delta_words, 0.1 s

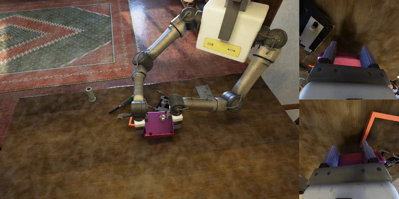R -73 985 608, -4 100 -1, -18 0 98, 64. L 137 991 646, 6 100 1, 19 0 -98, 64. Base. Camera 1095, -1 77 63, 100 1 0

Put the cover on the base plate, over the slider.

R right 12 down 1 near 1 ccw 1 tipright 1 L left 8 up 6 near 1 tipleft 2 close 1 B492495503
